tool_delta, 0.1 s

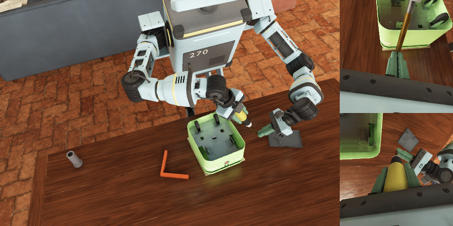R 180 818 628, 50 87 3, 63 -38 68, 36. L 275 961 634, -74 67 -4, -5 0 100, 2. Base. Camera 1862, -10 77 63, 99 13 0

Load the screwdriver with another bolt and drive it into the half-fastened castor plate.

R500500500500500500490 L502502501500500500498 B500500500
